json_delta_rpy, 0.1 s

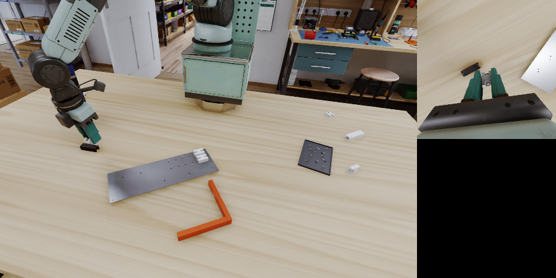R 462 -293 836, -17 5 -99, 27 96 0, 22. Camera 897 160 1247, -77 -16 -61, -23 97 3

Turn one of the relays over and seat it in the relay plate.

{"arm": {"position": {"x": 5.4, "y": 14.1, "z": 0.1}, "rotation": {"roll": 0.8, "pitch": 3.0, "yaw": -2.4}, "grip": 0.10}}
